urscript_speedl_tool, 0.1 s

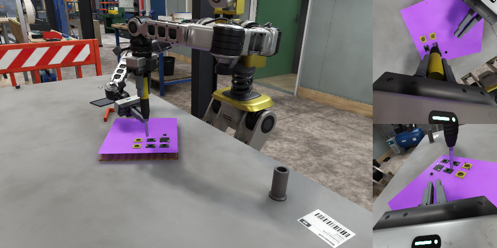R -163 410 1018, 70 35 -63, -67 2 -74, 8. L -141 272 919, 0 100 0, 45 0 89, 30. Base. Camera 485, 0 39 92, 100 0 0

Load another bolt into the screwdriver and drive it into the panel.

speedl(in_tool([-0.062, -0.054, -0.138, -0.01, -0.34, 0.59]), a=5) # right
rq_move(211) # right
speedl(in_tool([0.002, -0.001, 0.008, 0.00, 0.00, 0.00]), a=5) # left
rq_move(208) # left
set_base([0.000, 0.000, 0.00])
